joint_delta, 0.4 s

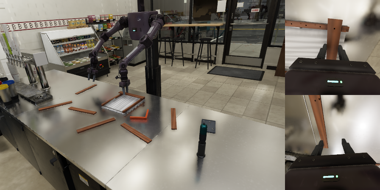R joints 35 54 -65 73 -38 -26 78, 522 -394 114, 33 -9 -94, -14 98 -14, 60. L joints 60 8 -109 46 -52 -6 -137, 496 88 57, 0 0 -100, -100 -4 0, 37. Torso joints 932. Base. Camera 1641 1214 751, -71 -57 -42, -60 80 -6

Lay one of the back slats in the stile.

L492485495469505513487490 B500500500
